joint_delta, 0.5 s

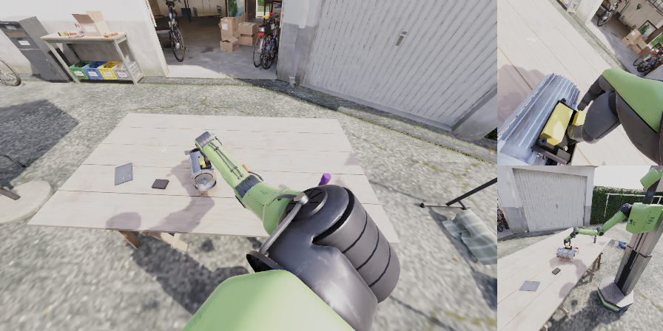R joints 35 17 63 -63 23, 666 -350 178, 3 -1 -100, 88 -47 3, 17, tips 16 25 124, 15 70 126, 7 43 73, -10 41 65. Torso joints 822. Base. Head -48 50. Camera 102 -57 813, 43 -48 -77, -74 -67 0

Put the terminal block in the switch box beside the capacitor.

R500506539463499504t497496500i500500500r500500500 E500500
